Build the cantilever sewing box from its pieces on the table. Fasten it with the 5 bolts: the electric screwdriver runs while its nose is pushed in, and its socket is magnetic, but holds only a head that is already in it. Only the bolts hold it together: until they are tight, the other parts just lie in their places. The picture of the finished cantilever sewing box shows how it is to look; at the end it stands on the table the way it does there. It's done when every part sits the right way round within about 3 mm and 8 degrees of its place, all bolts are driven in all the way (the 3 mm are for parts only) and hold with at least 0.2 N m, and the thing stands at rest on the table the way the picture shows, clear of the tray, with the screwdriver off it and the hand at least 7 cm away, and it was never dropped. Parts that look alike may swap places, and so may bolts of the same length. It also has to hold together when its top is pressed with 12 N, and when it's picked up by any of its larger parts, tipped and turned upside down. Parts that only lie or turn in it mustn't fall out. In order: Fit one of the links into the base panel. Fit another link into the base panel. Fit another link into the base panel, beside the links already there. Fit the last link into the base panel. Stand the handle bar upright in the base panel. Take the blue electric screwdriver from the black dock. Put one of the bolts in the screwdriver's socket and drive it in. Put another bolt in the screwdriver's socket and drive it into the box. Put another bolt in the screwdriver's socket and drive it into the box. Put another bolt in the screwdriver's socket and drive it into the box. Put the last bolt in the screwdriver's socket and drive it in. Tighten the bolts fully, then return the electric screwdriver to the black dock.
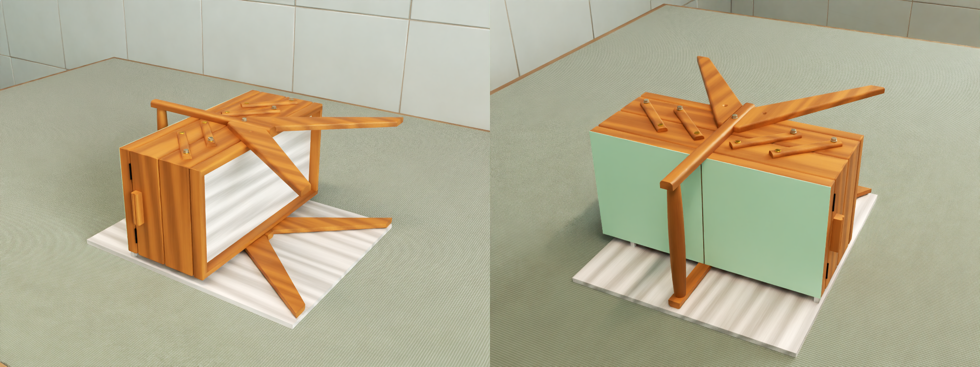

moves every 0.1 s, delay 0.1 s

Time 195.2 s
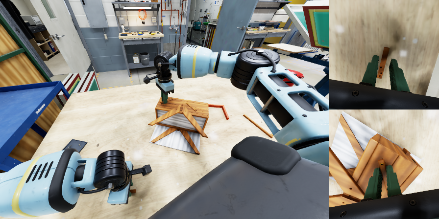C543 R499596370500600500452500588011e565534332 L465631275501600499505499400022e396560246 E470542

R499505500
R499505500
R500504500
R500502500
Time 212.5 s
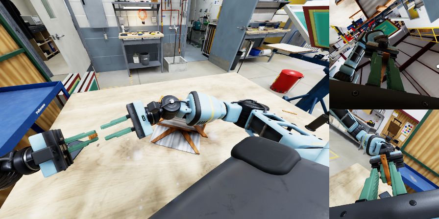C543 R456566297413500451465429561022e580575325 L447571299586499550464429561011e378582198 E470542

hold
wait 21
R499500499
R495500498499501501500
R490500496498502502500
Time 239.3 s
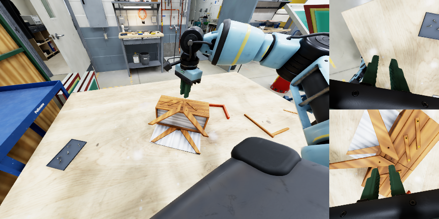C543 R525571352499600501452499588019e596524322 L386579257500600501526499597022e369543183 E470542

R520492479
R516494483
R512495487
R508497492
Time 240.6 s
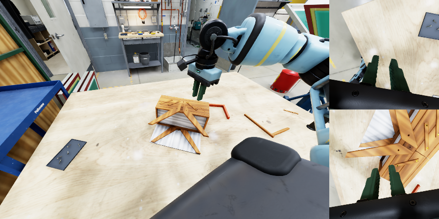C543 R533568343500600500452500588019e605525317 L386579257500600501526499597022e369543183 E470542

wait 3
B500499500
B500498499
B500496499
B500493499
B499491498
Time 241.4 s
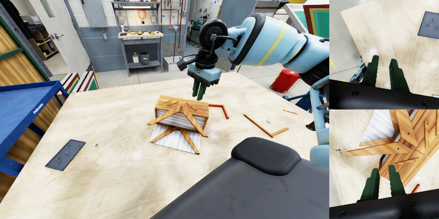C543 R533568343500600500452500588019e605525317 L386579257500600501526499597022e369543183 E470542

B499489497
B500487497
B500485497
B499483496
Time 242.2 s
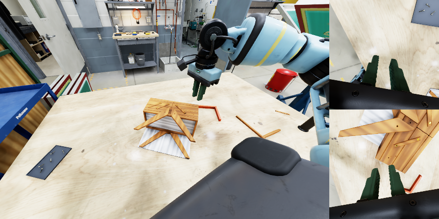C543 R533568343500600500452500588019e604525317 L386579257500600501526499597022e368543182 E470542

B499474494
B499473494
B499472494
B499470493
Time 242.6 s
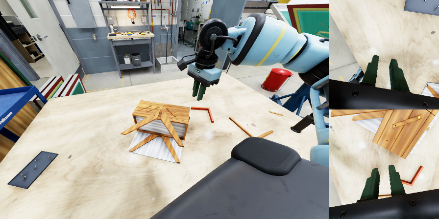C543 R533568343500600500452500588019e603525317 L386579257500600501526499597022e367543182 E470542

B498468493
B498467492
B498466492
B499465492
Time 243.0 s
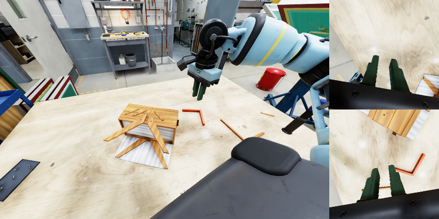C543 R533568343500600500452500588019e603525317 L386579257500600501526499597022e367543182 E470542

B499464492
B498464492
B498463492
B498462491
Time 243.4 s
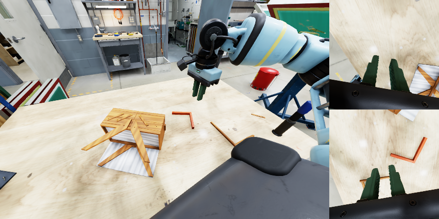C543 R533568343500600500452500588019e605525317 L386579257500600501526499597022e369543183 E470542

B498461491
B498461491
B499460491
B499460491
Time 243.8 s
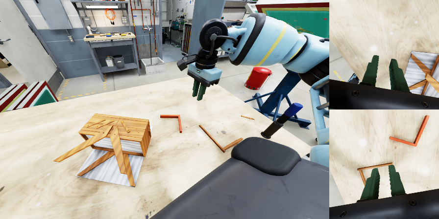C543 R533568343500600500452500588019e603525316 L386579257500600501526499597022e367543181 E470542

B498460491
B498460491
B498460491
B498460491
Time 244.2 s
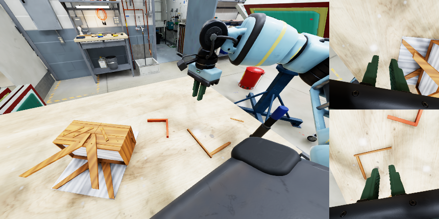C543 R533568343500600500452500588019e603525317 L386579257500600501526499597022e367543182 E470542

B498461491
B498461491
B498461491
B498462492
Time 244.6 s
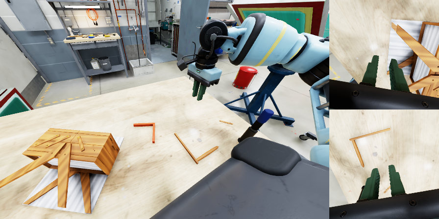C543 R533568343500600500452500588019e603525317 L386579257500600501526499597022e367543182 E470542

B499463492
B499464492
B498464492
B498465492
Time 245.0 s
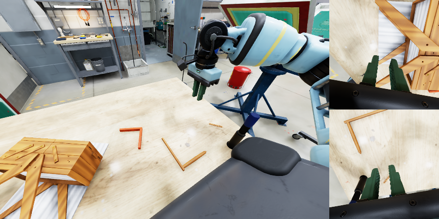C543 R533568343500600500452500588019e603525316 L386579257500600501526499597022e367543182 E470542

B498467492
B499468493
B499469493
B499471493
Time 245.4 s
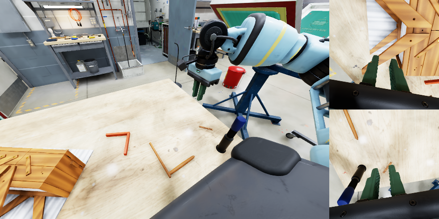C543 R533568343500600500452500588019e603525317 L386579257500600501526499597022e367543182 E470542

B499472493
B499473494
B499475495
B499477495
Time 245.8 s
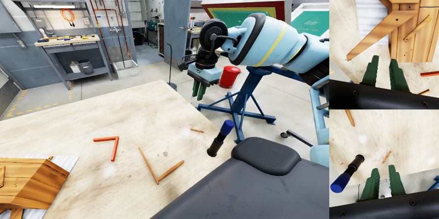C543 R533568343500600500452500588019e603525317 L386579257500600501526499597022e368543182 E470542

B499479495
B499481496
B499482496
B499484496
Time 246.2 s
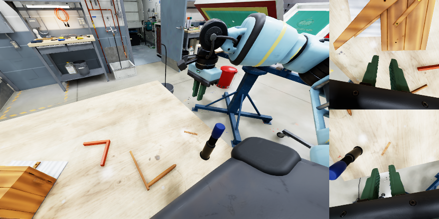C543 R533568343500600500452500588019e604525317 L386579257500600501526499597022e368543182 E470542

B499486497
B500488497
B500490498
B500492498
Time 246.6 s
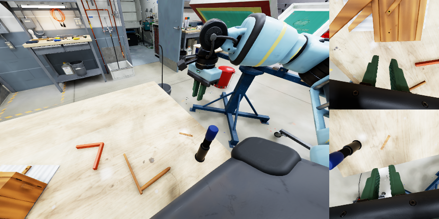C543 R533568343500600500452500588019e604525317 L386579257500600501526499597022e368543183 E470542

B499494499
B499496499
hold
hold
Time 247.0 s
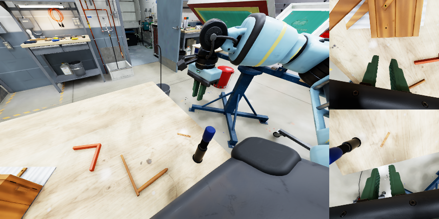C543 R533568343500600500452500588019e605525317 L386579257500600501526499597022e369543183 E470542

hold
hold
hold
hold
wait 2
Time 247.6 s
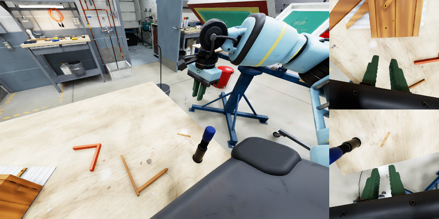C543 R533568343500600500452500588019e605525317 L386579257500600501526499597022e369543183 E470542

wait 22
E510499
E532498
E564496
E596494
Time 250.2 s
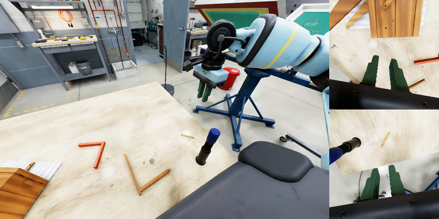C543 R542568340500600500459500591019e611525309 L388579265500600501533499594022e366543193 E474542

E623493
E640492
E647491
E642491
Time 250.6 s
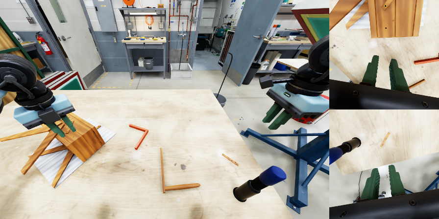C541 R592569303500600500510500599019e637526241 L422580317501600501576499565022e366543266 E505540

E625492
E599494
E564496
hold
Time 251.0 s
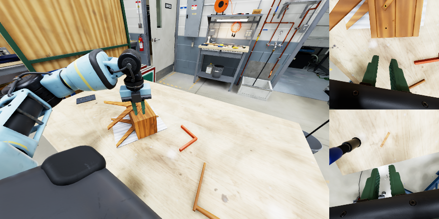C539 R618570246500600500559500581019e625527170 L477581344501600501599499517022e403544328 E535538

hold
hold
hold
hold
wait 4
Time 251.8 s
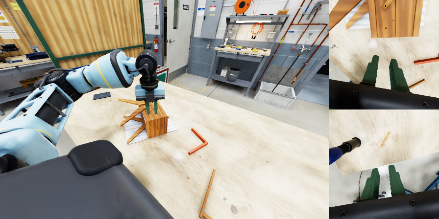C539 R619570237500600500565500576019e620527161 L486581345501600500600499510022e411544335 E540538

hold
R500500500500500500503
R500506502500501500500
R500515504500502500500
R498525506500506500500
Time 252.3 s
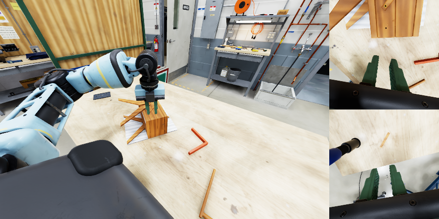C539 R619572238500600500566500575022e620527162 L486581345501600500600499510022e411544335 E540538

R497532508500512500500
R496538508500517500500
R497541508500519500500
R497542508500520500500e503508509
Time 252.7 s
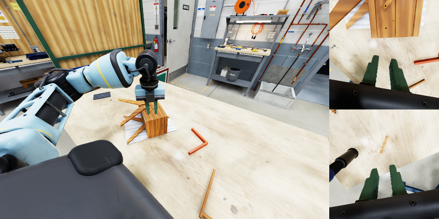C539 R617586241500600500579500561022e622531164 L486581345501600500600499510022e411544335 E540538

R496543508501521500500
R496543508501520500500
R496544507500520500500
R498542507500519499500
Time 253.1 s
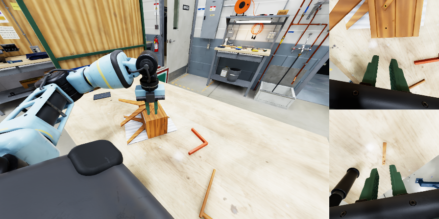C539 R616606245500600500594500533022e623537169 L486581345501600500600499510022e411544335 E540538

R500542505500518499500e502512512
R500538502501513500500
R499532500501507500500
R499525499
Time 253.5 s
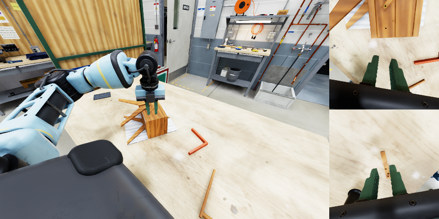C539 R616624246501600500599499511022e624543174 L486581345501600500600499510022e411544335 E540538

R499518499
R500511499
hold
hold
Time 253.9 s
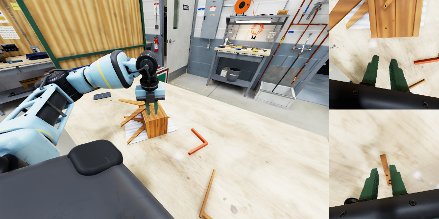C539 R615631246501600500600499510022e624546176 L486581345501600500600499510022e411544335 E540538

hold
hold
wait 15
R501506501
R501513503
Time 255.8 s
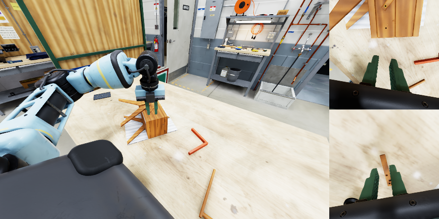C539 R615631246501600500599499510022e624546176 L486581345501600500600499510022e411544335 E540538

R501516503e500503509
R501514502
R501508501
hold
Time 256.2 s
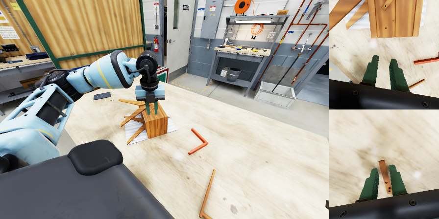C539 R616637247501600500599499510022e624548179 L486581345501600500600499510022e411544335 E540538

hold
R500500500500500500497
hold
R500500500500500500497
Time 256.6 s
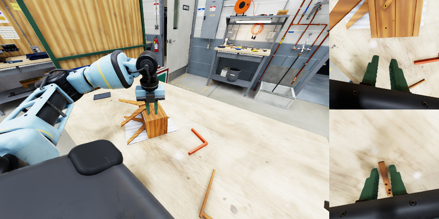C539 R616638247501600500599499510019e624549179 L486582345501600500600499510022e411544335 E540538

hold
R500500500500500500497
hold
R500500500500500500497
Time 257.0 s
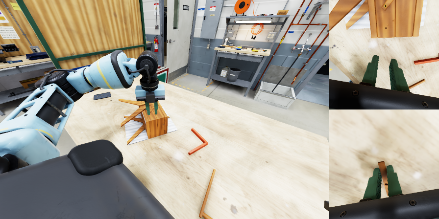C539 R616638247501600500599499510013e624549179 L486582345501600500600499510022e411544335 E540538

hold
hold
R500500500500500500497
hold
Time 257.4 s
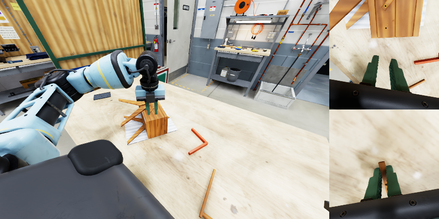C539 R616638247501600500599499510011e624549179 L486582345501600500600499510022e411544335 E540538

hold
hold
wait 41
R500495500 L504499496500502499500
R501486500 L510499490499504499500
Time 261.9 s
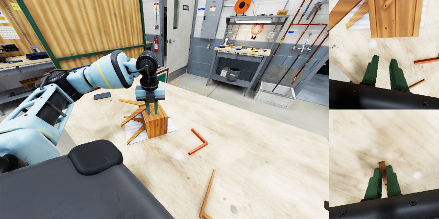C539 R616637247501600500599499510011e624549179 L486581345502600500600498510022e411544335 E540538

R499475502501501502500 L515498486498510497500
R496467505503502504500 L517497484496516495500
R491463507506505508500 L517497484495521493500
R487464509510508513500 L516498485496524491500
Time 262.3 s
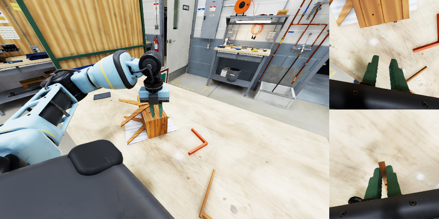C539 R615625248497600504600503508011e624545175 L493580339507600495599493491022e414545336 E540538

R484467512511510517500 L515499487497525490500
R482470514511511519500 L514499488497524489500
R481472516511510519500 L513499489497524489500
R480473517511510519500 L513498490498524488500
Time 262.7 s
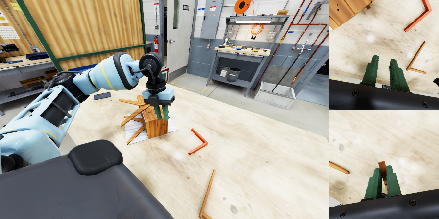C539 R607611254473594522596528495011e623544167 L499580333519597486587477456022e415547336 E540538

R478474518510510520500e499501494 L514498489499524487500
R477476519509509521500 L514498489500524487500
R477477519509508521500 L513499489501523487500
R477477517508508522500 L513498488501523486500
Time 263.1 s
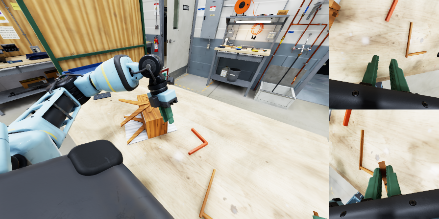C539 R597600262452578540581557488011e623545164 L505579328530592476559462429022e415549336 E540538

R477476517508507522500 L513497487502523485500
R477476517508507522500 L514496487502522484500
R477476518507506522500 L513497488503522484500e499504500
R478474519507505523500e501510507 L513498488504522484500
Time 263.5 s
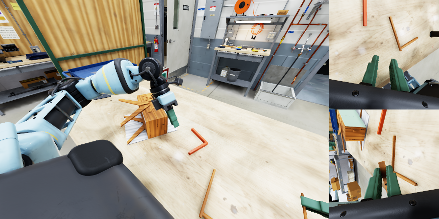C539 R587590269435553554557582488011e623549164 L511577322540585467522455413022e415552336 E540538

R477474520506504523500 L513497489505521483500
R477474520506504523500 L513497489505520483500
R477478518506503523500 L513499489505519482500
R479479516505502521500 L513498488506519481500
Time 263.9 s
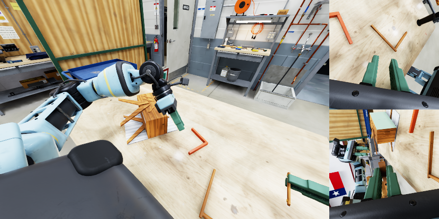C539 R577578278425523562525597494011e623554167 L516576317549577458482462409022e415554336 E540538

R481482515504501517500 L512497488507518481500
R481486515503500512500 L512496488508517481500
R484490513502500507500 L513496488508517481500
R489492510 L513497488508516480500
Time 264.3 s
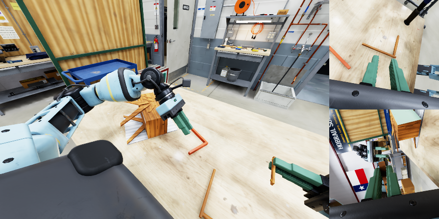C539 R568571285423502563502600499011e623561174 L522574312558566452450482415022e416558336 E540538

R494496505501500501500 L513497489509515479500
L512497489509515479500
R500500500 L512497489510514479500
L512497489510513478500
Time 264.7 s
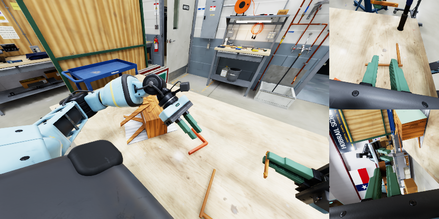C539 R566569287423500563501600500011e623563177 L527573307564554446430512429022e417564335 E540538

L513497489510512478500
L514497489511511478500e507514498
R500500500 L513497489512511478500
L512498489512510478500
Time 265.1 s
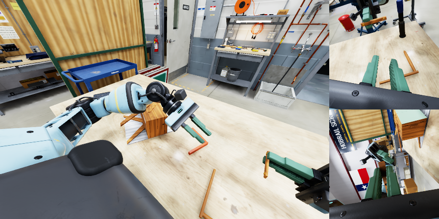C539 R566569287423500564501600500011e623563177 L533572303570540441429547447022e420571334 E540538

L512498490511508477500
L512498490511507477500
L513497490512507477500
L514496490513506476500
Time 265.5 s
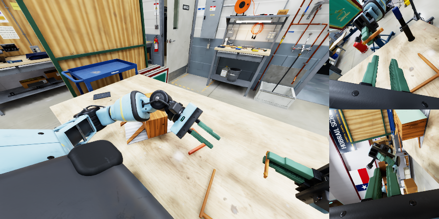C539 R566569287423500564501600500011e623563177 L539571298574526438445577467022e424580332 E540538

L513497490513505476500
L512498490513504477500
L513497489512503478500
L515496487511502479500e516520489
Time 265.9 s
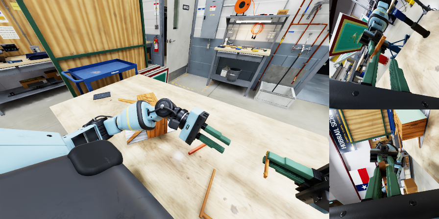C539 R566569287423501564501600500011e623563177 L545570294576511436475596487022e430590327 E540538

L516496485509501482500
L518498484507500487500
L516499486504500493500
L512499489
